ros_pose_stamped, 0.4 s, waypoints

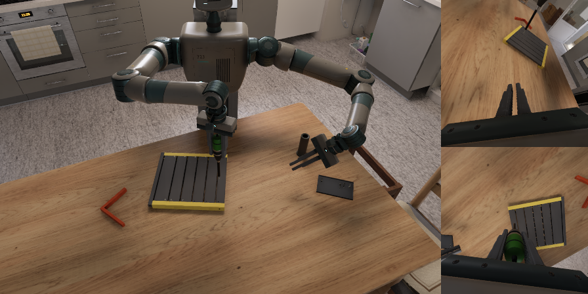R 611 38 259, 0 0 -100, -34 -94 0, 37. L 534 346 107, -1 -75 -66, -74 -44 51, 10. Base. Camera 1431 92 1114, -70 -4 -71, -4 100 -2
right_pose: {position: {x: 0.6107, y: 0.0383, z: 0.2592}, orientation: {x: -0.985, y: 0.173, z: 0.002, w: 0.002}}
right_gripper: {position: 0.0366}
left_pose: {position: {x: 0.5344, y: 0.3459, z: 0.1068}, orientation: {x: 0.831, y: -0.373, z: 0.164, w: 0.378}}
left_gripper: {position: 0.0101}
base: {forward: 0.0000, left: 0.0000, turn_left: 0.000}

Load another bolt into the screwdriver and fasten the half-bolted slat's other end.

right_pose: {position: {x: 0.6529, y: -0.0513, z: 0.2209}, orientation: {x: -0.985, y: 0.174, z: 0.002, w: 0.001}}
right_gripper: {position: 0.0267}
left_pose: {position: {x: 0.5207, y: 0.4360, z: 0.0719}, orientation: {x: 0.953, y: -0.196, z: 0.020, w: 0.231}}
